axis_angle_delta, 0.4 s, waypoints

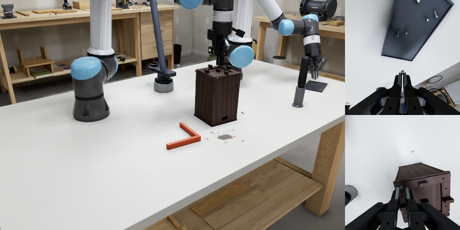R 360 20 229, 0 0 -100, 94 -34 0, 11. L 461 598 83, 41 -25 -87, 74 65 16, 2. Camera 1212 -871 544, -72 55 -42, 61 79 0

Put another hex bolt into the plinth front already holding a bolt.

right position: 0.7 0.6 1.6; rotation: -0.69 -0.62 -0.38 0.1
left position: -0.1 -9.2 4.7; rotation: 0.16 -0.27 -0.95 47.0; gripper: 0.1
